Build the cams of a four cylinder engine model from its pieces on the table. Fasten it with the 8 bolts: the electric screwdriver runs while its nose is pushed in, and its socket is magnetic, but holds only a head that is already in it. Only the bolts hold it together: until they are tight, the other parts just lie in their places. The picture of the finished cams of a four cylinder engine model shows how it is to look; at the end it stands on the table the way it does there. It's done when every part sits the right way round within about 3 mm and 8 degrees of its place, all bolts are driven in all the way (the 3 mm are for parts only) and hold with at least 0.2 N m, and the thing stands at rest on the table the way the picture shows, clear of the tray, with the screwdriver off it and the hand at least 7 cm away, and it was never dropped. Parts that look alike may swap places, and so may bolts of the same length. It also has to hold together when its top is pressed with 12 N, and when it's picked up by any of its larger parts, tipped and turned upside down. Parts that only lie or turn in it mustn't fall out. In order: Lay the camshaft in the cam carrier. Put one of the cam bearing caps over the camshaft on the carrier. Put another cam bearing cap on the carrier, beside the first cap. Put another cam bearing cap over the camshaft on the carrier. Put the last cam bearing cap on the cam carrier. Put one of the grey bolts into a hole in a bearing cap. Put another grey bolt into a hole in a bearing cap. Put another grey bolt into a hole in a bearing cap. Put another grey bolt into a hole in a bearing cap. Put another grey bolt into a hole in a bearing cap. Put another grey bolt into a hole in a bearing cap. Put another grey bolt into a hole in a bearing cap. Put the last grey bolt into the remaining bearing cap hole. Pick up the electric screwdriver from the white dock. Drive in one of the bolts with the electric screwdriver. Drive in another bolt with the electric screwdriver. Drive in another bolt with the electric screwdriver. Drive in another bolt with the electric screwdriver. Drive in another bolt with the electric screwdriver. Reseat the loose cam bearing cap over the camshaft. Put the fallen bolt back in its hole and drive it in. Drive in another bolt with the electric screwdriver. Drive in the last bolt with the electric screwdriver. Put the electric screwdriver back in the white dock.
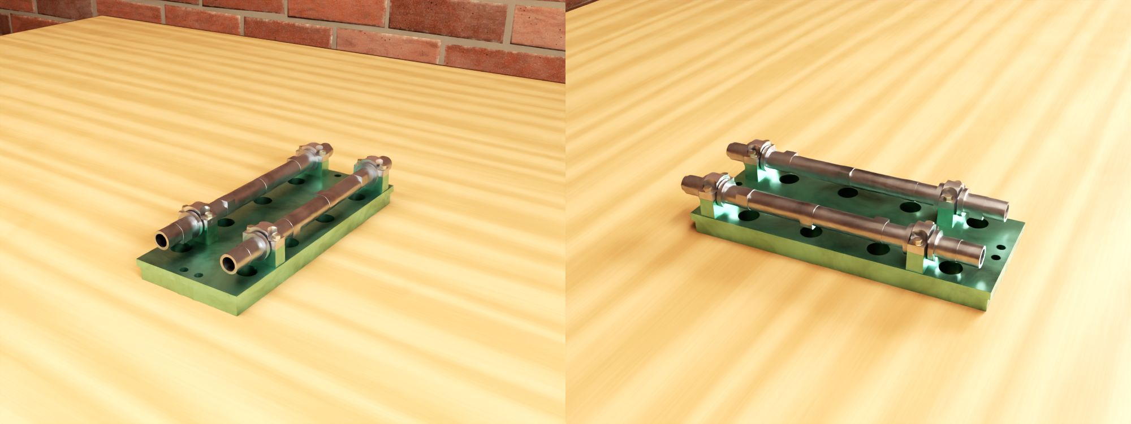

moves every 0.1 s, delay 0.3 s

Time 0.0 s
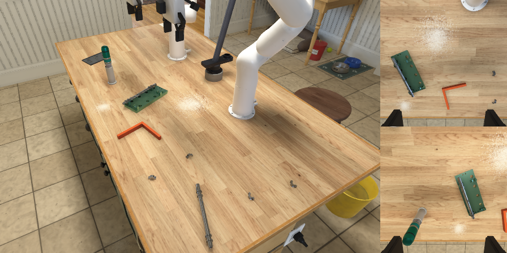C542 R443609554500600500549500413089e482559652 L489606491500600500549500413089e589567470

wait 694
R497501503500502500500
R493503506500504500500
R487504510500507500500
R483506515500510500500
R477508520500513500500
R472510525500516500500
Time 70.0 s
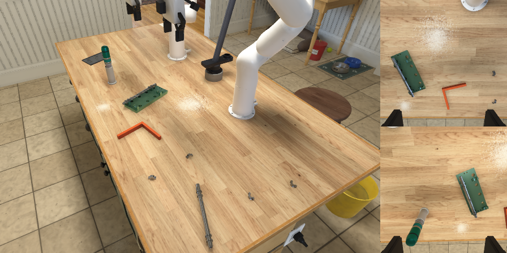C542 R441610556500600500545500411089e482560653 L489606491500600500549500413089e589567470

R471511527500518500500
R470510529500519500500
R470511530500518500500
R471511531500518500500
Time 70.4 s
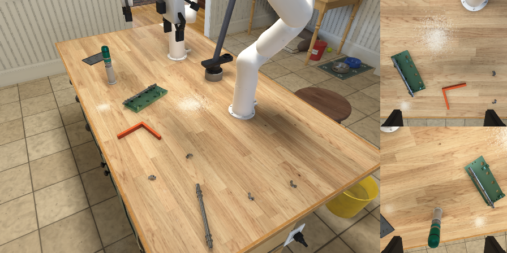C542 R430614566500600500525500403089e483560656 L489606491500600500549500413089e589567470

R471512533500519500500
R472512533500518501500
R472511534500518501500
R475511533500518500500
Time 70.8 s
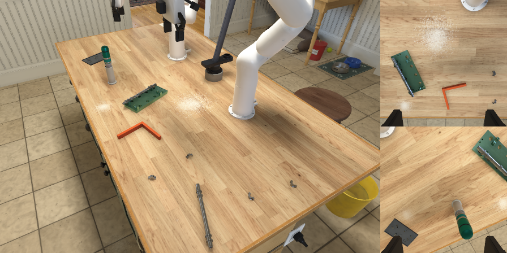C542 R418619579501600500497500400089e485561660 L489606491500600500549500413089e589567470

R476511534500518500500
R475511535500518500500
R477511535500518500500
R479512536501518500500
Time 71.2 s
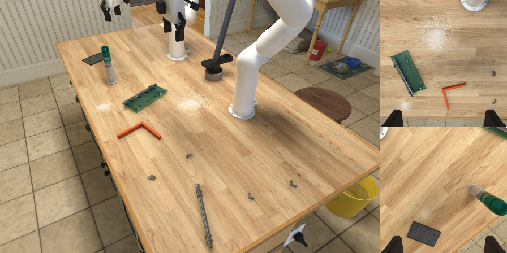C542 R406624594501600500469500405089e488562662 L489606491500600500549500413089e589567470

R479510536501518501500
R479511537500518501500
R480510536500518501500
R482511535500517500500
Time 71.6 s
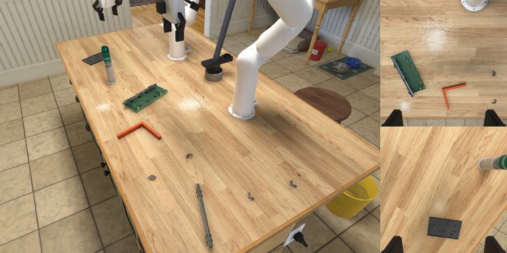C542 R396629610501600500444501417089e489562661 L489606491500600500549500413089e589567470

R485508529500514500500
R489507525500512500500e497500499
R493504515500508501500
R496503510500505501500
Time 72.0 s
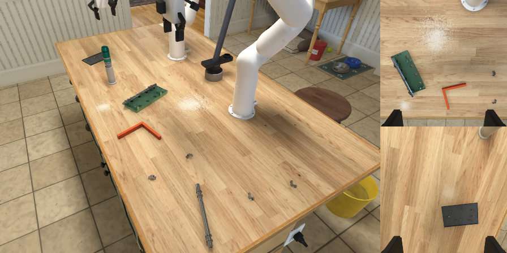C542 R388633625501600500424500435089e489561659 L489606491500600500549500413089e589567470

R498502505501502500500
hold
R500499499500500500500
hold
